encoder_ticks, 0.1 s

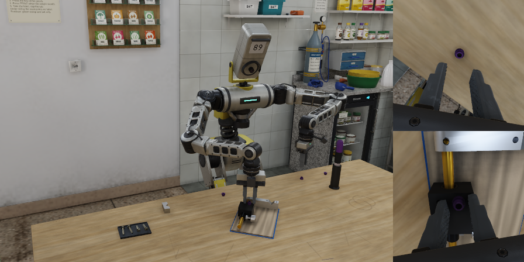R joints 60 37 -59 78 -115 96 -117, 520 -248 65, 0 0 -100, 50 86 0, 24. L joints 86 53 -102 127 -101 79 -75, 334 180 83, 0 0 -100, 50 -87 0, 30. Torso joints 375. Base. Camera 1655 -1025 779, -86 41 -30, 42 91 1
2728,2473,1380,2938,734,3138,718,24,3025,2652,884,3493,894,2949,1198,30,375,0,0,2048

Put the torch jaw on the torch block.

2731,2474,1381,2941,736,3142,719,24,3025,2652,884,3493,894,2949,1198,31,375,0,0,2048
